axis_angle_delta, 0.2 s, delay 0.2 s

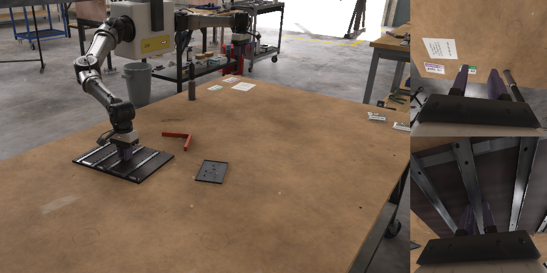R 554 -613 30, 0 0 -100, -98 -20 0, 17. L 431 290 250, 1 0 -100, 0 -100 0, 40. Base. Camera 1571 -1389 705, -57 70 -43, 77 64 2

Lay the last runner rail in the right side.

right position: 0.0 0.1 -0.6; gripper: 0.9
left position: 0.0 0.0 0.0
